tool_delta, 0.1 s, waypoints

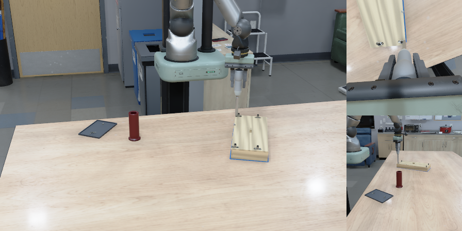R 260 590 1699, 0 100 0, -98 0 17, 35. Base. Camera 771, 0 39 92, 100 0 0

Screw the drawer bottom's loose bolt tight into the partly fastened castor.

R500500503501501500490 B500501500
